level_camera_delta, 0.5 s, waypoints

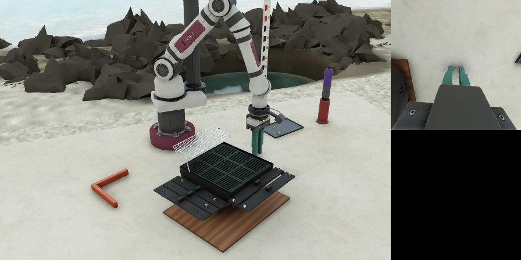R 193 751 1237, 0 100 0, 71 0 70, 14. Camera 773, -1 47 88, 100 3 0

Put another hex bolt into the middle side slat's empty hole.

R500501499500500500497
